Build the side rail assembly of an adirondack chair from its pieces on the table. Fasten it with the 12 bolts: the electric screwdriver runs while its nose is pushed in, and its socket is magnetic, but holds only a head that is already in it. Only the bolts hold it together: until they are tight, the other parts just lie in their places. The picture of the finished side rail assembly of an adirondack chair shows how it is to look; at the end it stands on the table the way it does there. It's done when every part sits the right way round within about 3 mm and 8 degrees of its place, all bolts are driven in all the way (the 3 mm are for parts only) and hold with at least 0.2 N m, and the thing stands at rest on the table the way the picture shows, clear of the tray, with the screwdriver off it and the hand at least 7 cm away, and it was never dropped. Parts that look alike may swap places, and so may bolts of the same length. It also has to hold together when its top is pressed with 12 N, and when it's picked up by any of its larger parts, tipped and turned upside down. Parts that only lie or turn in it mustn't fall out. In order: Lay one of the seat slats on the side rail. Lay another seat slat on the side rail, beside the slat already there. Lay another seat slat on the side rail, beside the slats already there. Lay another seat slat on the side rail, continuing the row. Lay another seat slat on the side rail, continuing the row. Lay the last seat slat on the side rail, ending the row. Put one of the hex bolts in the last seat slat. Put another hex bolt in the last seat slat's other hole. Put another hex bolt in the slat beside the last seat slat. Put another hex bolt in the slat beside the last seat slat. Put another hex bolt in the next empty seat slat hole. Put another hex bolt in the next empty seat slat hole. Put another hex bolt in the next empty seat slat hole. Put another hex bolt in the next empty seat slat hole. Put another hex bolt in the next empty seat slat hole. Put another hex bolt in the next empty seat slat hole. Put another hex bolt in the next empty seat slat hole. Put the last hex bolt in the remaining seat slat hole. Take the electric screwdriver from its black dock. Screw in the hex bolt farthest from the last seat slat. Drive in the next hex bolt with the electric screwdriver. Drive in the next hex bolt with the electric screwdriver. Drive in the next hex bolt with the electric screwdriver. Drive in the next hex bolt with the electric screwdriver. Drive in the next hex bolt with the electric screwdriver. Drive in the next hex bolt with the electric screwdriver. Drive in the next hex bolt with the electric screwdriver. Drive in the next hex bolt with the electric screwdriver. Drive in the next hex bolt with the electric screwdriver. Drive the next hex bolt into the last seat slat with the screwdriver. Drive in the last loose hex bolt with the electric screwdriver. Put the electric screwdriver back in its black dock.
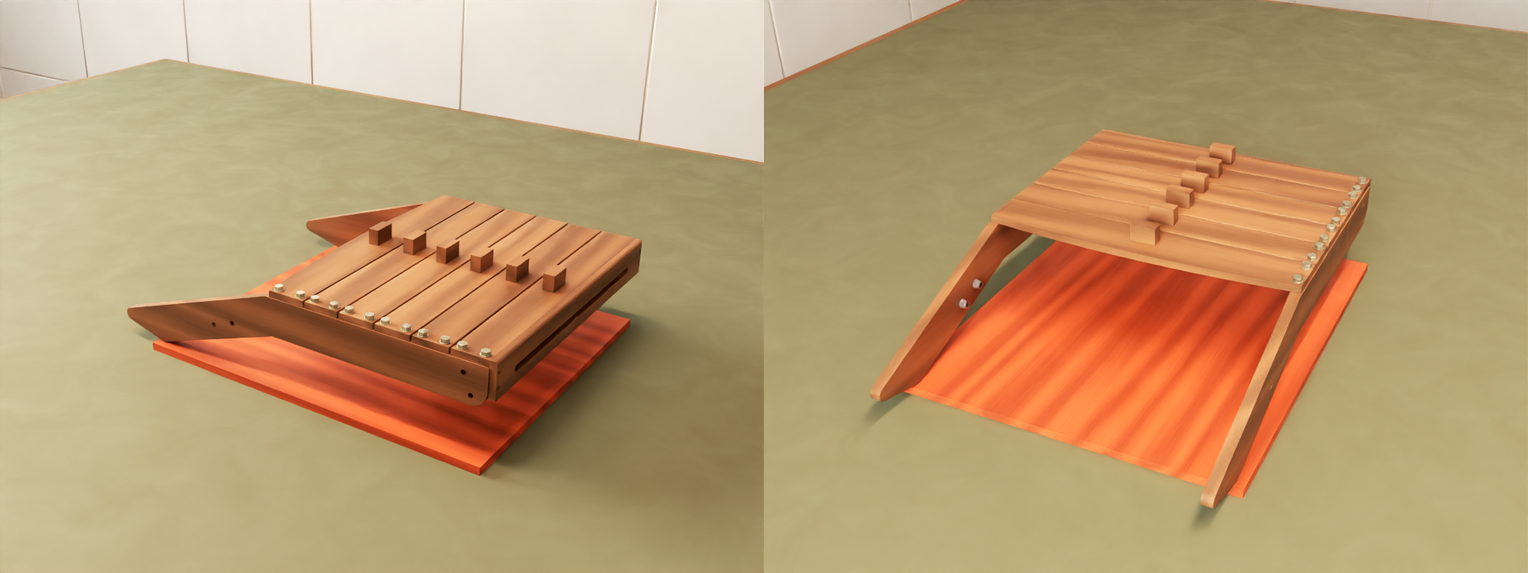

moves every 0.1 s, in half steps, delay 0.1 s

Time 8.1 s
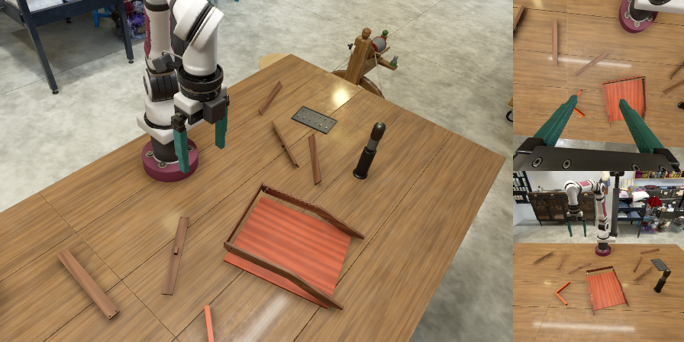C546 R482617372500600499565501576080

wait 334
R500504500
R497514499500496500500
R493530499500492500460
R487552501500488500460
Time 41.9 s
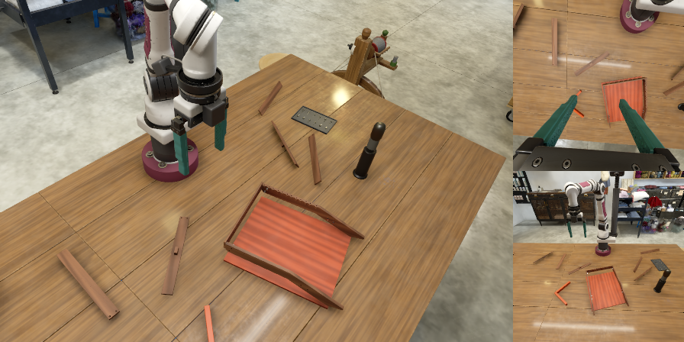C546 R481619372500600499564501577080

R481574504500482500460
R477592504500476500471
R474600503500474500500
R473604501498474501500
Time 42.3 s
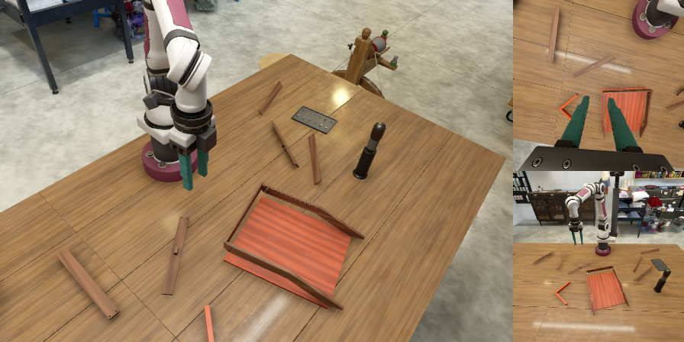C546 R477637372500600500551500586034

R475606500498474501500
R475604500498474501500
R476604502498474501500
R474604503498474501500
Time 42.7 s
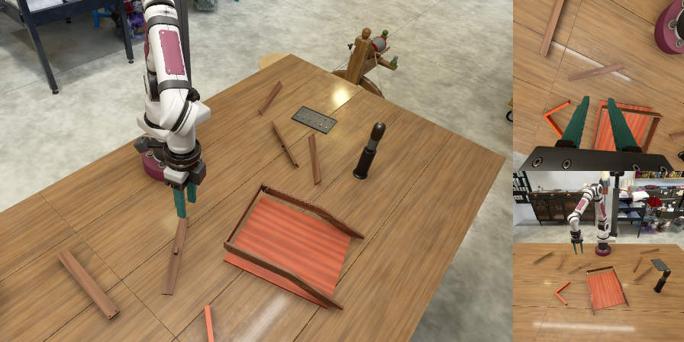C546 R472660373500600500534500594034

R476604502500474500500
R475604500499476498500
R477598499497476499500
R481584499497480502500
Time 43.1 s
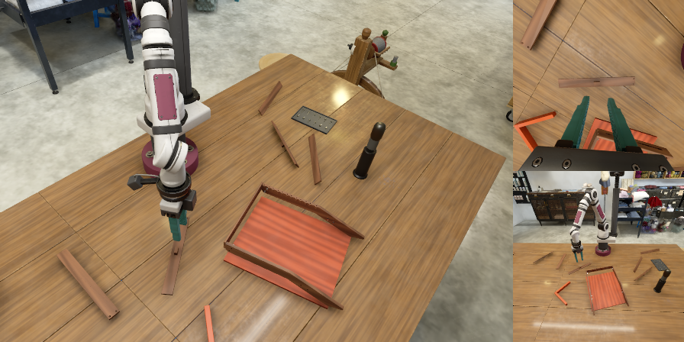C546 R467683373501600500515499599034

R487568501498486501500
R493544499498492501500
R496524500498496501500
R497510499
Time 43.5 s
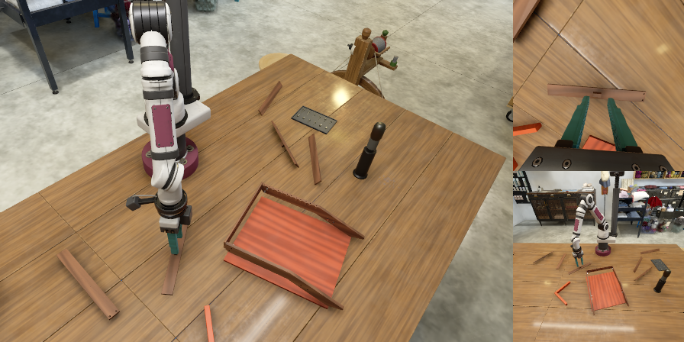C546 R464695373500600500506500600034

hold
hold
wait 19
R500504500
R499508498
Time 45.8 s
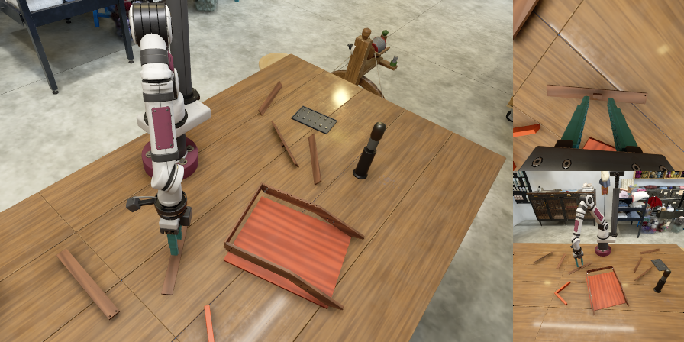C546 R464697373500600499505501600034

R498512497
R498518497
R498520497500498500500
R499518498
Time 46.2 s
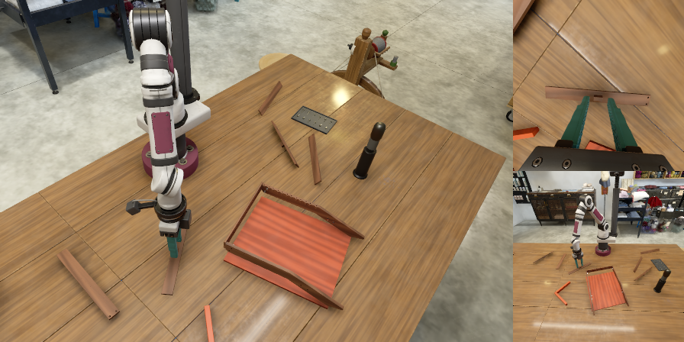C546 R464699373500600500505500600034

R500514500
R500508500
hold
hold
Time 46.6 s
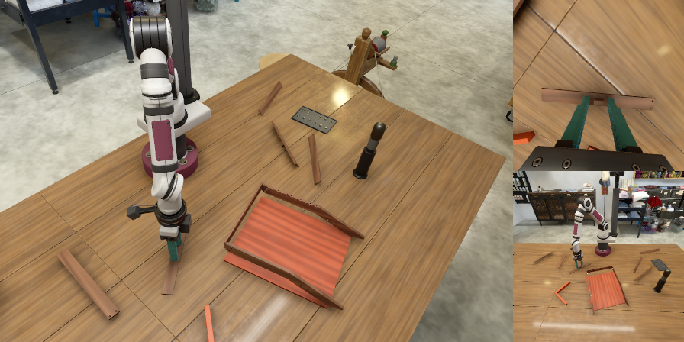C546 R464703373500600500505500600034

R500500500500500500478
hold
hold
hold
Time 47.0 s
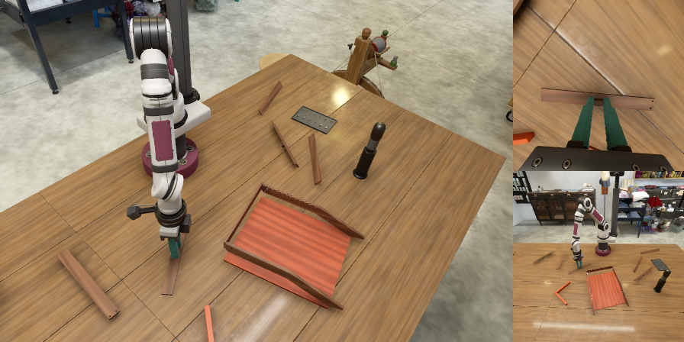C546 R464703373500600500505500600017

hold
R500500500500500500493
R500500500500500500504
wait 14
R500494500
R500488500
R506476503500502500500
R518466508500504500500
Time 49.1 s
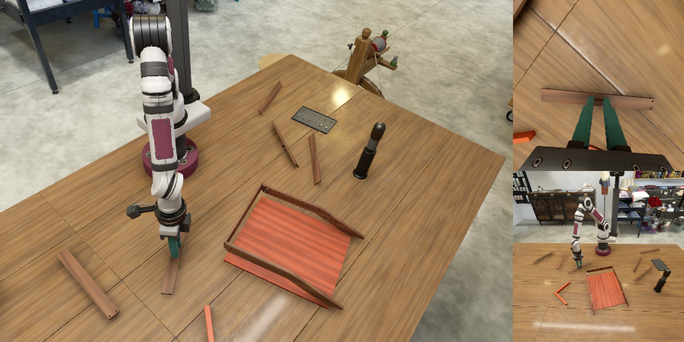C546 R463701373500600500505500600017

R535456517500508500500
R552450526502512499500
R567446533502516499500
R579446538502520499500
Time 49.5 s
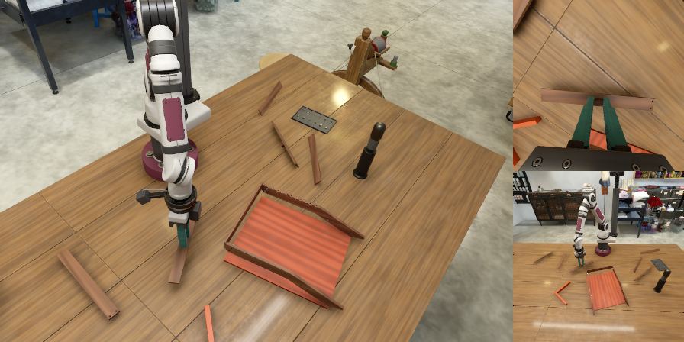C546 R470692376500600499511501599017

R584448539502520499500
R590452541502520496500
R593458542502522496500
R594466543502522496500
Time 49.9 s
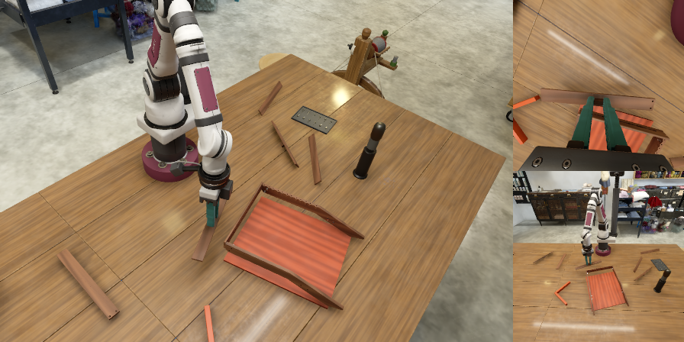C546 R488681384499600498525502597017

R584480539502520496500
R571494531502516496500
R549506521502512499500
R530514513502508499500
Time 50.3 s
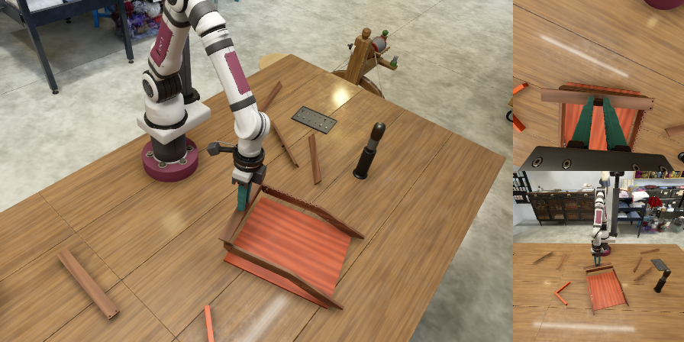C546 R505676392499600499539502592017

R516516507
R505514502
R500508500
hold
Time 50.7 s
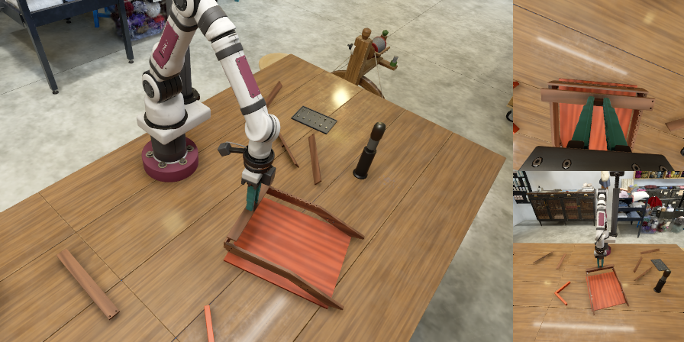C546 R510679394500600499542501591017

hold
hold
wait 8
R500504500
R500510500
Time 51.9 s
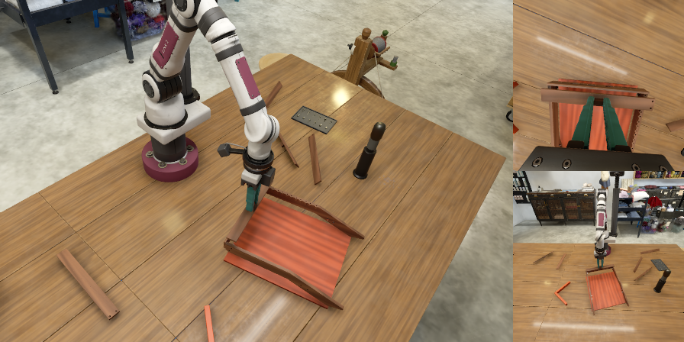C546 R509679394500600499542501591017

R499516498
R499518498
R499516498
R499514498
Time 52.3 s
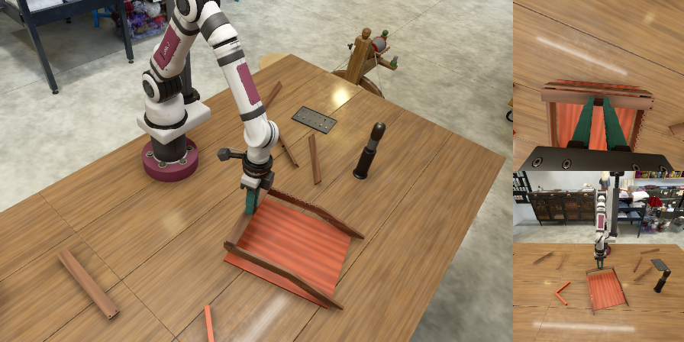C546 R509683394500600499542501591017

R500510500
R498506501
hold
R498502501
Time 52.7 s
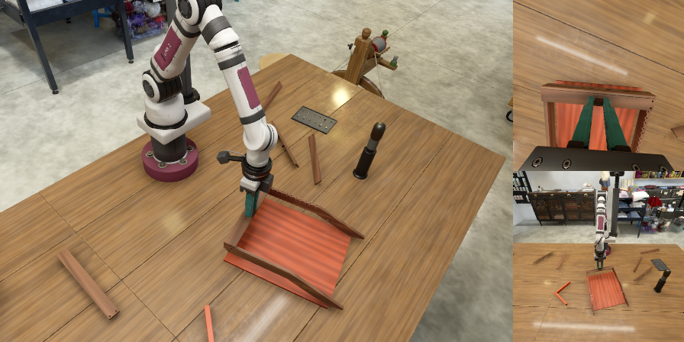C546 R509685394500600499542501591017

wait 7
R500500500500500500517
hold
hold
hold
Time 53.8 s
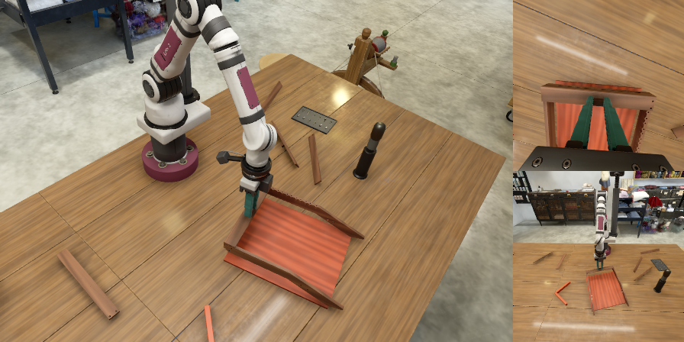C546 R509685394500600499542501591027

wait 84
R500498500
R500494500
R501488502
R503480505500496500500
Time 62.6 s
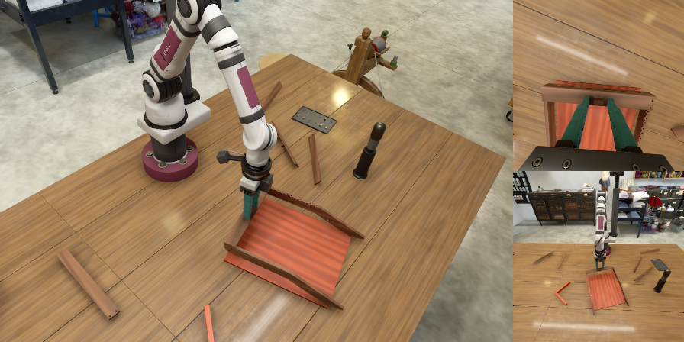C546 R509685394500600499542501591034

R512474514500486500488
R527474531500474500500
R541478548500458500500
R555486565500442500500
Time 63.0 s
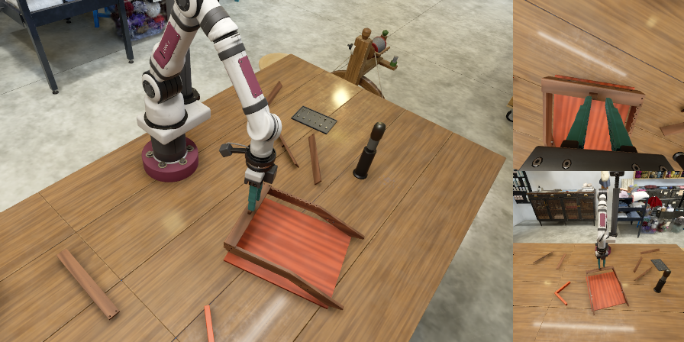C546 R512679397500600499532501595022

R566494580502432499500
R570500587502426499500
R572508586502424499500
R571516584503426498500
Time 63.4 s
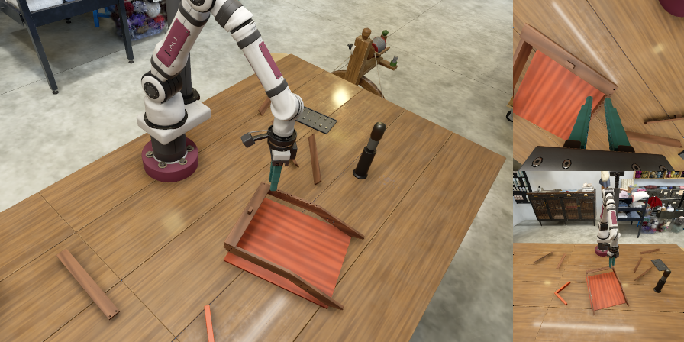C546 R526677413500600498485502599022

R571524584503426498500
R571528584503426498500
R571530584503426498500
R571532584503426498500
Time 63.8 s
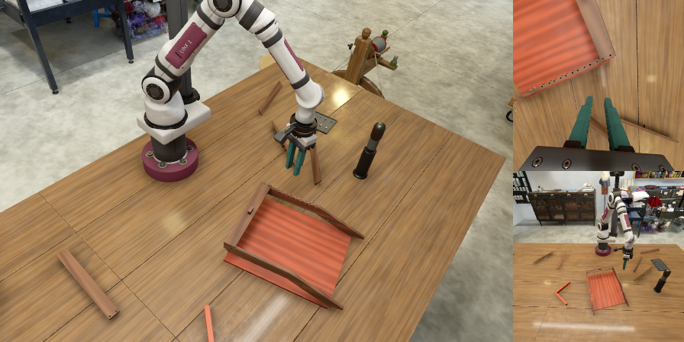C546 R541682431500600499435500576022

R570536582502428496500
R566538580502430496500
R559536572502436496500
R551534558502448496500
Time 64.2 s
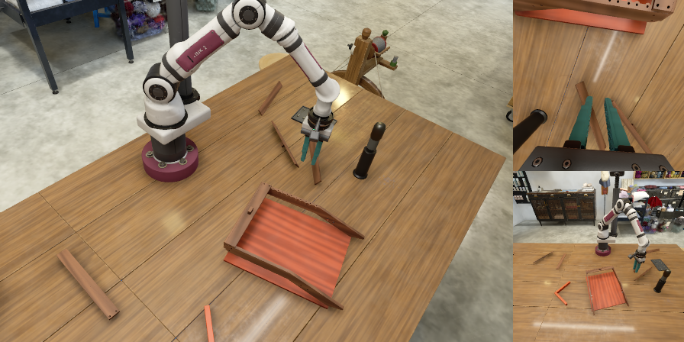C546 R554688447500600500408500539022

R537528541503464498500
R521522525502480499500
R509514511501492497500
hold
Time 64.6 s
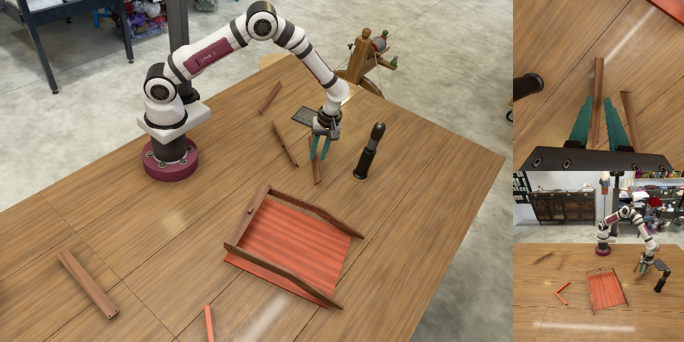C546 R564695459499600500400499505022

hold
R502500499
hold
hold
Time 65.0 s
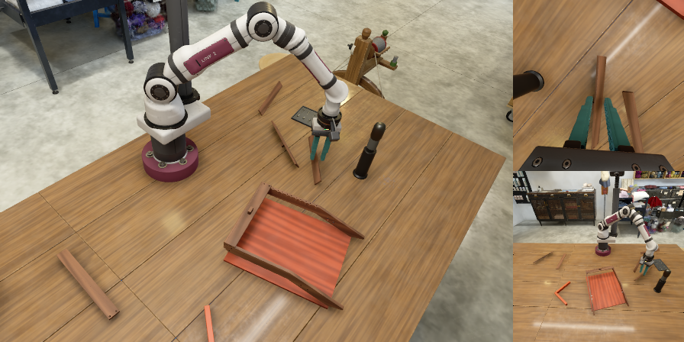C546 R564696459501600501400501504022

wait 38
R500500500500498500500
R501504502
R501508502
R501514502500498500500
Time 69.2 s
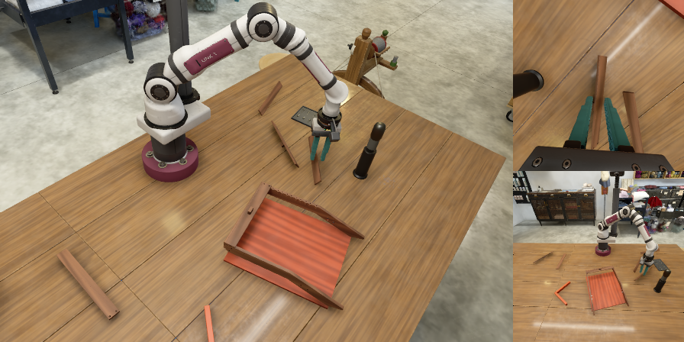C546 R564697459501600501400501503022

R501518502
R501520502
R501518502
R501514502
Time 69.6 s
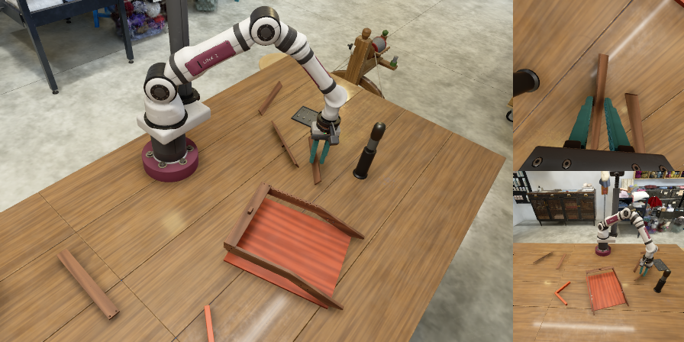C546 R564701460500600501400500502022

R500508500
R496502500
R490496499
R488492500
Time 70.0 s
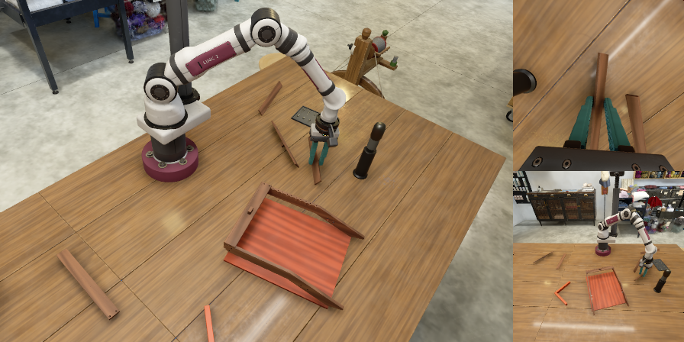C546 R564702460501600501400501502022

R488492500
R491496500
R496498500
hold
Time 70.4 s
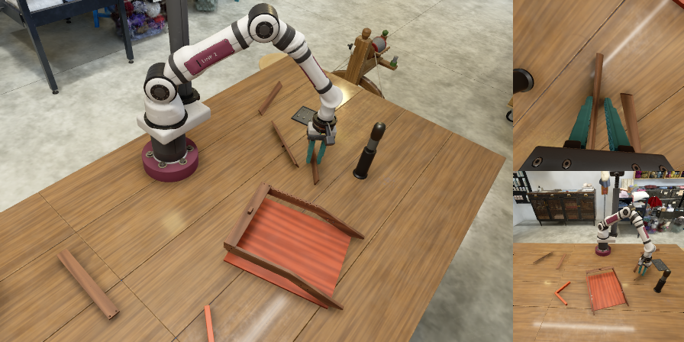C546 R562701460501600501400501502022

R500500500500498500478
hold
hold
hold
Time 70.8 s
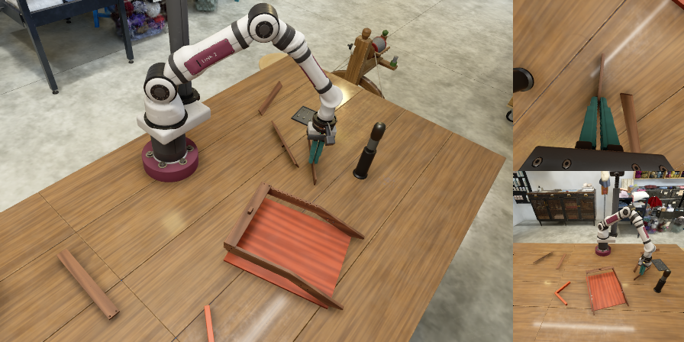C546 R562700460501600501400501501004

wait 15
R500496500
R500492500
R497482499501506502500
R490470499502514503500
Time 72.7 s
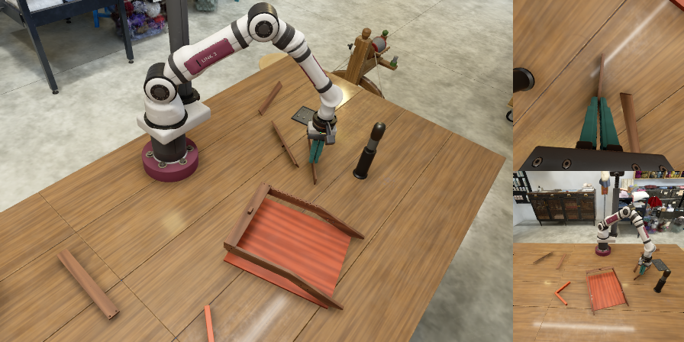C546 R562700460501600501400501501004

R479462496505526504500
R467458491508542507500
R458458487511558512500
R448460486513570515500
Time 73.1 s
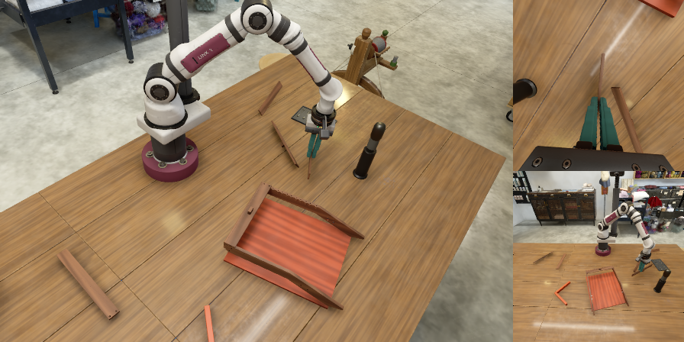C546 R557692458499600504402498521004

R444462486513576515500
R443462484514580517500
R443462484515580519500
R444464483515580519500
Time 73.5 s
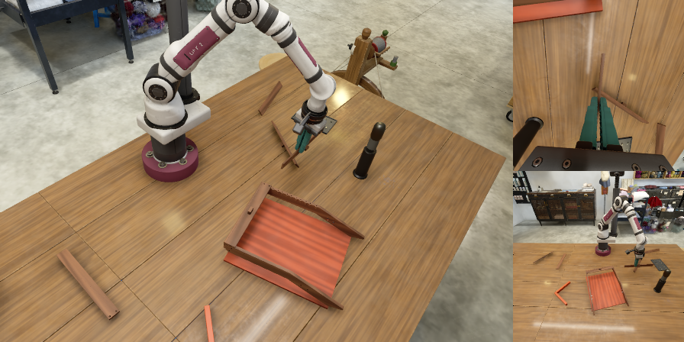C546 R547685455496599515423487563004

R446464482515580519500
R448464481514578520500
R447466479515578522500
R448466477516578521500
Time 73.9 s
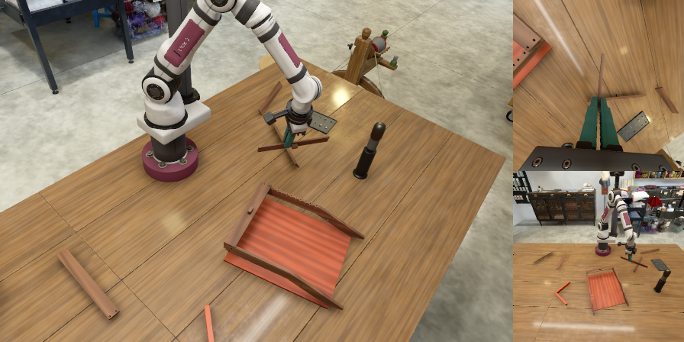C546 R535677451497596529474471592004

R449464476517578522500
R449464476517578522500
R451466475517576522500
R455468473520576523500
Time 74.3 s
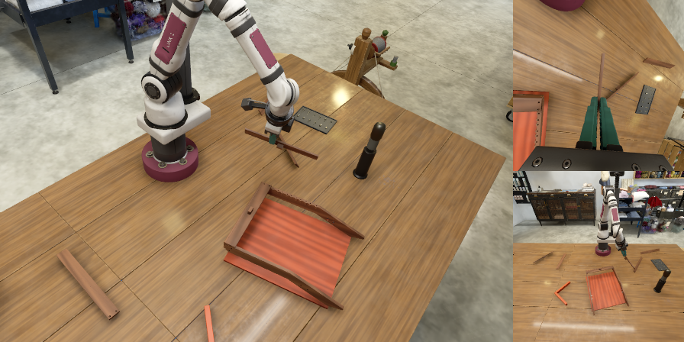C546 R522668445505591541540460582004

R456468472521576525500
R458472471521576525500
R460476470522576522500
R461482467522576522500
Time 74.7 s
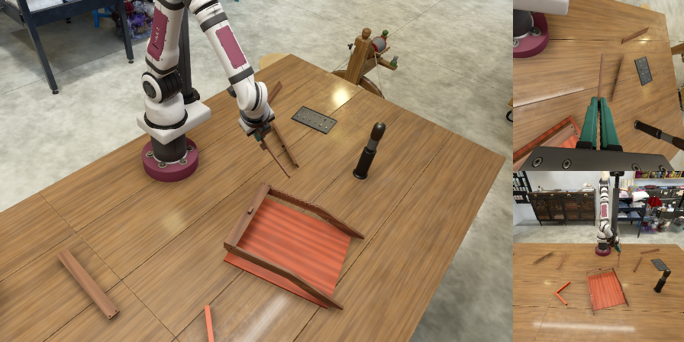C546 R512661440517586549583461540004

R462490466524574523500
R466498464526574522500
R467506461526574522500
R466512460528574521500
